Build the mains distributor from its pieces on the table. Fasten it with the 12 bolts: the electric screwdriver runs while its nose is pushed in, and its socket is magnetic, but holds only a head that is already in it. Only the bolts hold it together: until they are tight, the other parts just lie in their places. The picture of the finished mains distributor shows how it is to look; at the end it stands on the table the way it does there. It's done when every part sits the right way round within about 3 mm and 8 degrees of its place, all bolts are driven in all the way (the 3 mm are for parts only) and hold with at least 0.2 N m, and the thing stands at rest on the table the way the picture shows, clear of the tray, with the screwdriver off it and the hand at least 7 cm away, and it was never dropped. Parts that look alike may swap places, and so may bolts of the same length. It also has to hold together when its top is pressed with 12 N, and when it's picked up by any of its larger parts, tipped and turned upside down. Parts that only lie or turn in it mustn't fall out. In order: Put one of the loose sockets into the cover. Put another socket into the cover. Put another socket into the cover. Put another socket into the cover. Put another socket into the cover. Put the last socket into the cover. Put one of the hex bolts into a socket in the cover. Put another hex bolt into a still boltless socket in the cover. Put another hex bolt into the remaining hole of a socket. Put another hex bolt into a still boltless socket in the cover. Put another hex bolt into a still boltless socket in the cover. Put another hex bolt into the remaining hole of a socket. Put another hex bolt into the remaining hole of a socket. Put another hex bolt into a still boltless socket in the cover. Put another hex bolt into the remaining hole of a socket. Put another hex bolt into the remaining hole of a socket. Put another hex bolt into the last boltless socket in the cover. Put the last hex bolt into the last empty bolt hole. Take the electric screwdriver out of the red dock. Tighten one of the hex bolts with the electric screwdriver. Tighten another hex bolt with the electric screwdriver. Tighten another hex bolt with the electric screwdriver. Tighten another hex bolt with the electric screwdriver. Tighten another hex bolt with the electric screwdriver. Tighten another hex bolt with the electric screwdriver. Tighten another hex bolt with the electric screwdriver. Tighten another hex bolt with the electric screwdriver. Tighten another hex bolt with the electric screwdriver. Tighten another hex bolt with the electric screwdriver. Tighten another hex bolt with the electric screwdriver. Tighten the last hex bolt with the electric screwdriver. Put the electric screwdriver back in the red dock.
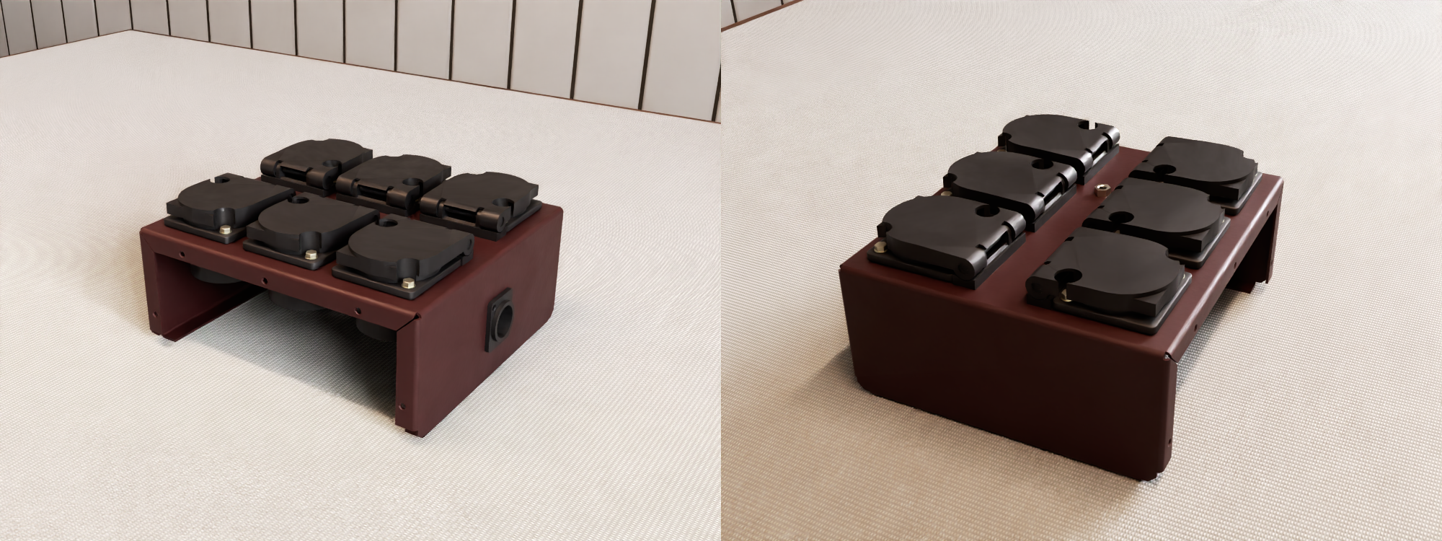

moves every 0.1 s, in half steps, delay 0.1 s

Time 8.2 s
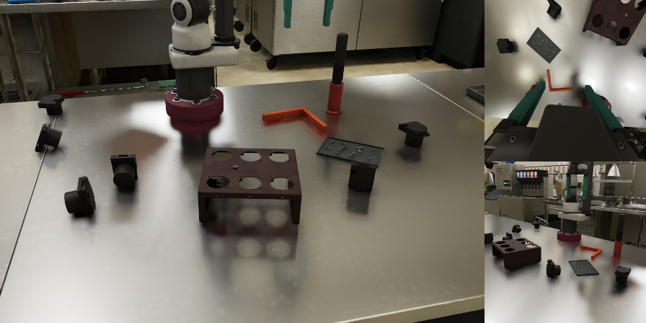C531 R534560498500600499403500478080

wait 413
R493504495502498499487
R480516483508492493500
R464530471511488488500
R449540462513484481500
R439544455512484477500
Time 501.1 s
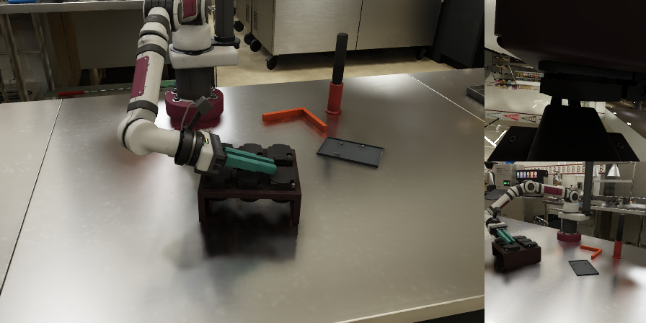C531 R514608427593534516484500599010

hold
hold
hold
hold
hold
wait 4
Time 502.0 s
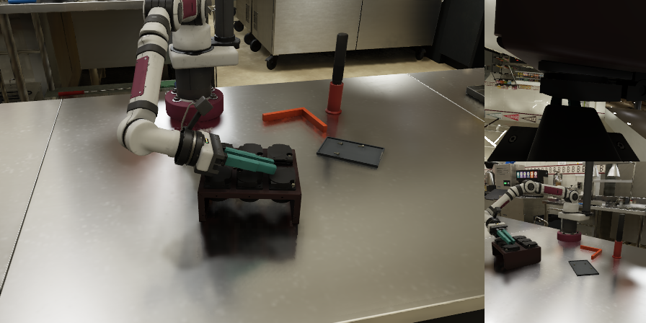C531 R514608427593534516484500599010

hold
hold
hold
hold
hold
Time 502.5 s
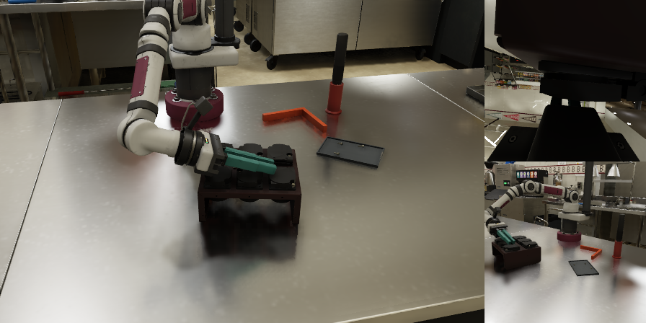C531 R514608427593534516484500599010

hold
hold
hold
hold
hold
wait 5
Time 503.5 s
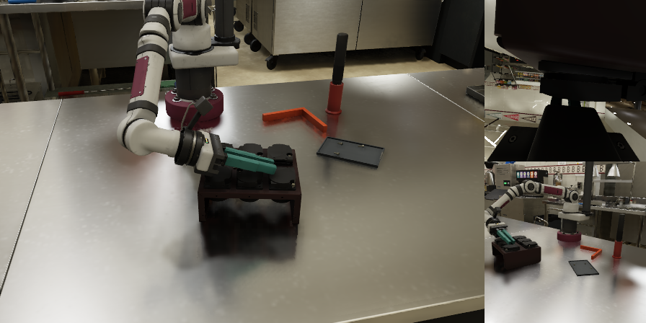C531 R514608427593534516484500599010

hold
hold
hold
hold
hold
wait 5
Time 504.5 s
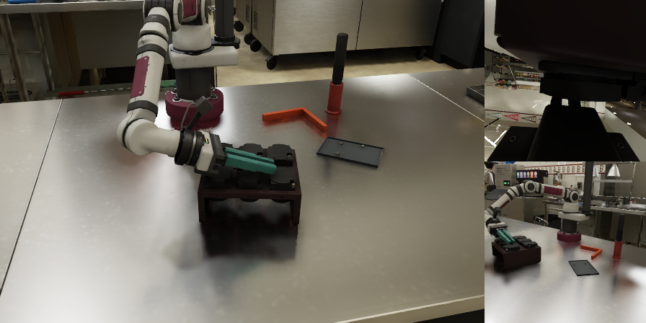C531 R514608427593534516484500599010

hold
hold
hold
hold
hold
hold
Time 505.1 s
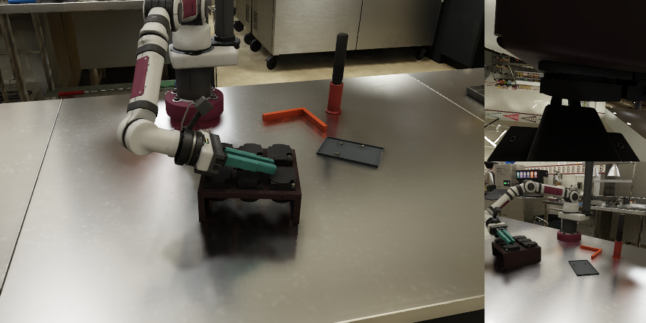C531 R514608427593534516484500599010

hold
hold
hold
hold
hold
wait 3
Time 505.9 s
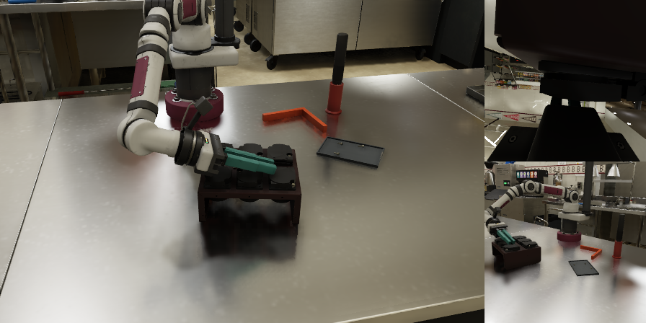C531 R514608427593534516484500599010

hold
hold
hold
hold
hold
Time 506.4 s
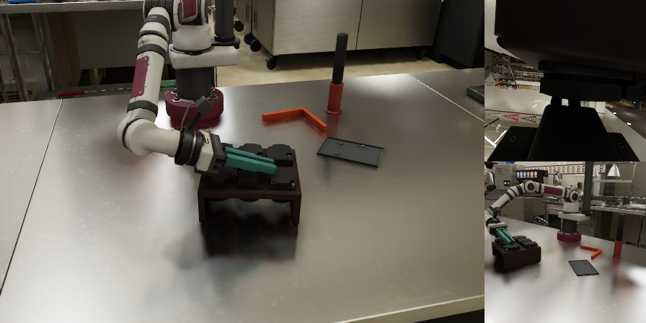C531 R514608427593534516484500599010

hold
hold
hold
hold
hold
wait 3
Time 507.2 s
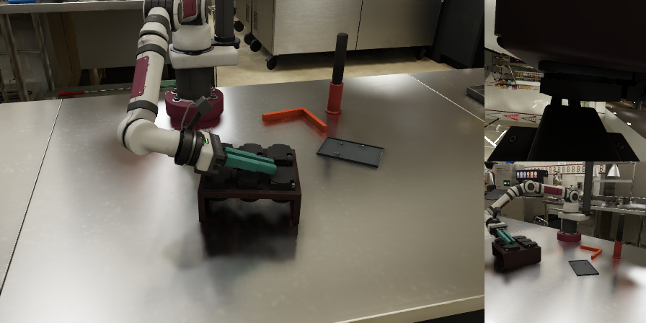C531 R514608427593534516484500599010

hold
hold
hold
hold
hold
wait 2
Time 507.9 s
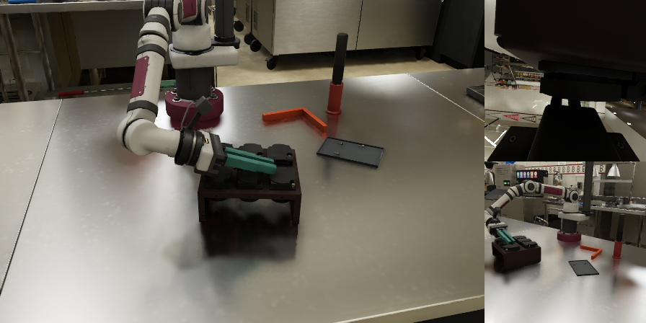C531 R514608427593534516484500599010

hold
hold
hold
hold
hold
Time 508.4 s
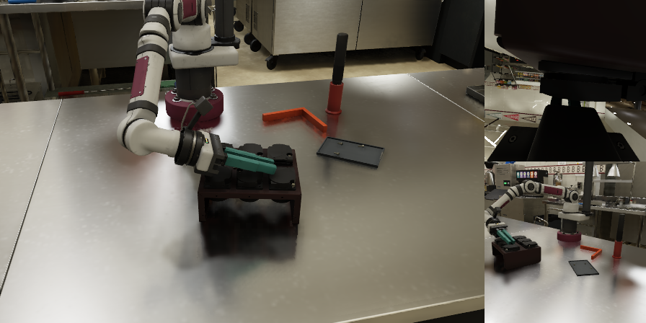C531 R514608427593534516484500599010

hold
hold
hold
hold
hold
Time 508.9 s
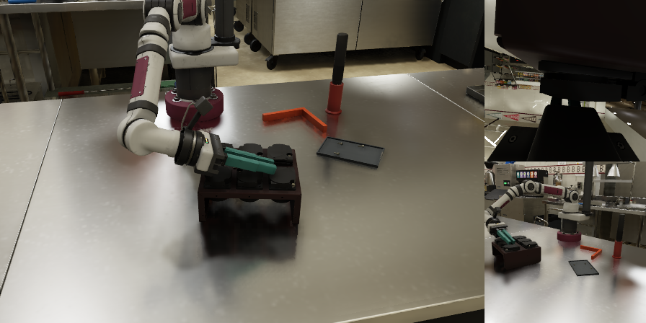C531 R514608427593534516484500599010

hold
hold
hold
hold
hold
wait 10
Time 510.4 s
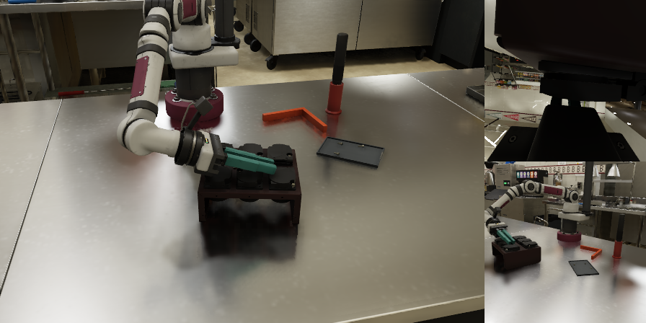C531 R514608427593534516484500599010

hold
hold
hold
R501498502500500503500
R507490505502500506500
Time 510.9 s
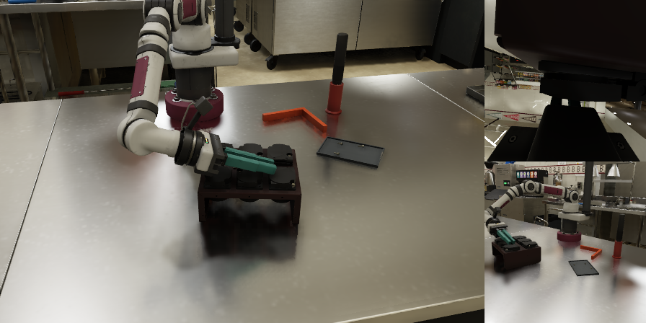C531 R514608427593534516484500599010

R516482512505500512500
R532480525510500523500
R547482539513502534500
R560488554515506542500
R566498564518508548500
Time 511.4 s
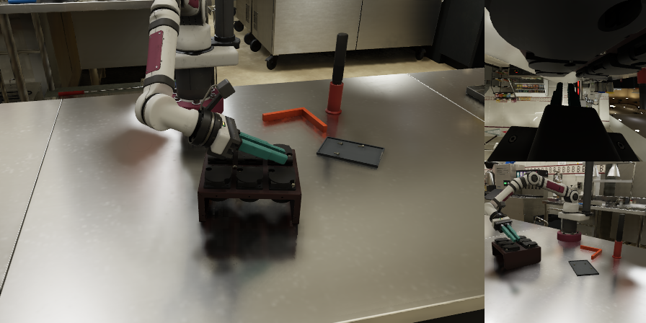C531 R524604435583554517488487598010

R567510571519510552500
R564522577516512555500
R557530578512514553500
R553534576508516549500
R546534574507516544500
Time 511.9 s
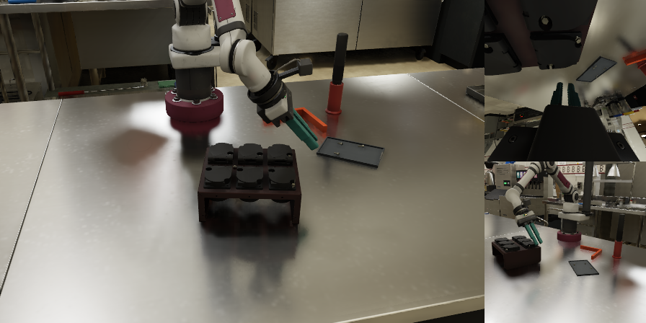C531 R541610455552584517510474596010

R542530572505516543500
R542526572504518541500
R543526574502520538500
R544526575499520535500
R544526575498520534500
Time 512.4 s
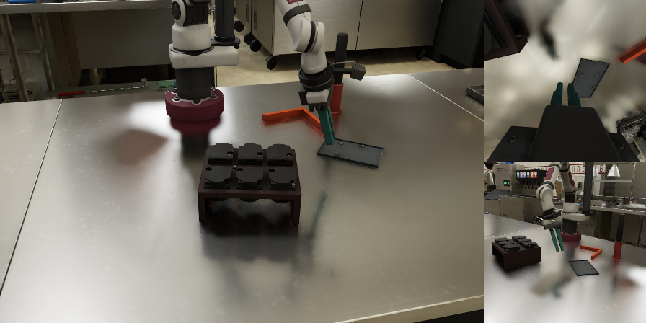C531 R553618474521597512535481592010

R543526580498522534500
R537528576496522532500
R532530567492520528500
R525530553491516521500
R516528534495510512500
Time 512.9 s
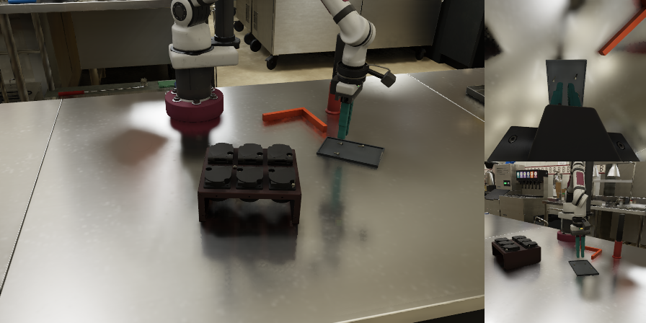C531 R562625491497600506553497585010

R509524519498506507500
R504516507
R500508500
R500506497
R500506500
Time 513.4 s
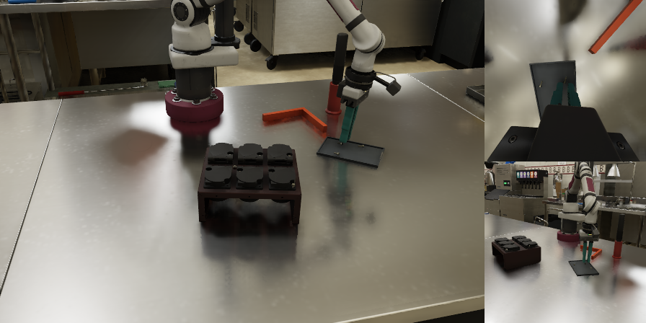C531 R564629494493600504556501583010

hold
R500500500
hold
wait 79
R504498499500498500500
R514490498500492500500
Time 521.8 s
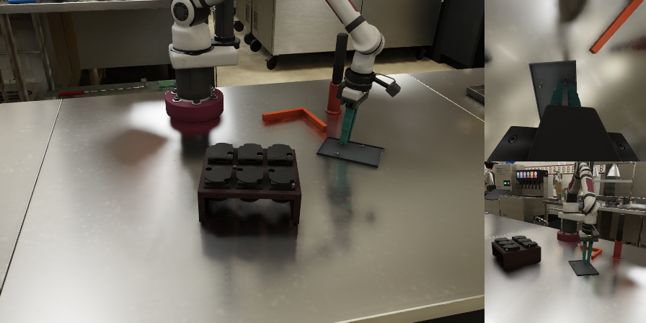C531 R564629494493600504556501583010

R524486495500484500500
R535484491500478500500
R542486490500474500500
R542496490499474498500
R535504491499478498500
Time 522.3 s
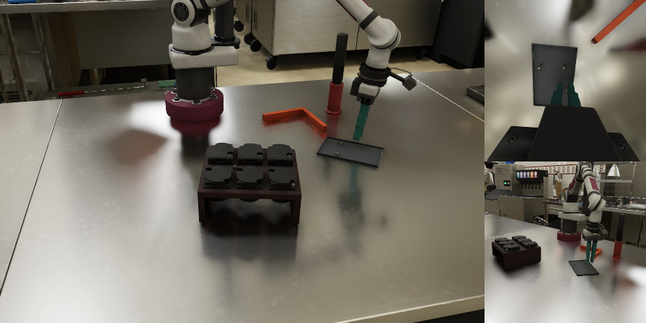C531 R573626492492600502538501592010

R524510495500484500500
R513512497500492500500
R506512498
R504508499
R500508500
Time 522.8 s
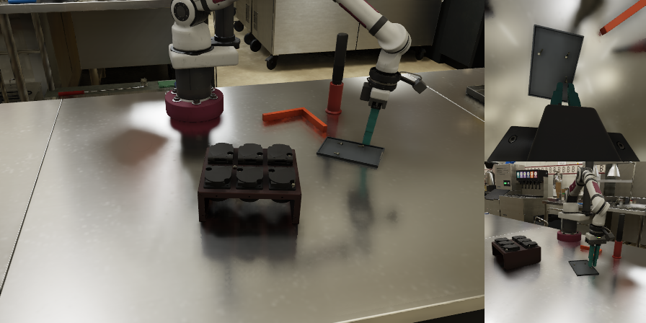C531 R577629491491600502531501595010

R500506500
R500504500
hold
hold
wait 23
R498502501499496493500
